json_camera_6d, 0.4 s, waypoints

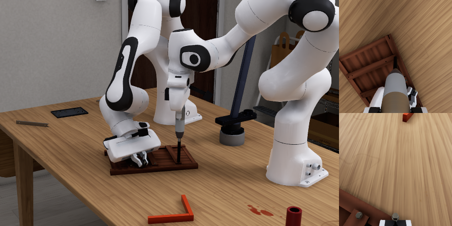R -94 171 1869, 48 79 -38, -79 20 -59, 2. L 37 -2 1844, -1 95 31, -19 30 -93, 32. Camera 774, 2 -95 -31
{"right": {"position": [-0.094, 0.171, 1.869], "rotation": [0.391, -0.576, -0.718, -0.786, 0.197, -0.586], "gripper": 0.002}, "left": {"position": [0.037, -0.002, 1.844], "rotation": [0.982, 0.072, -0.174, -0.187, 0.302, -0.935], "gripper": 0.032}}

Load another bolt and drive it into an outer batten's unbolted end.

{"right": {"position": [-0.094, 0.171, 1.869], "rotation": [0.391, -0.577, -0.718, -0.786, 0.197, -0.586], "gripper": 0.000}, "left": {"position": [0.037, -0.002, 1.844], "rotation": [0.982, 0.072, -0.173, -0.187, 0.303, -0.935], "gripper": 0.000}}
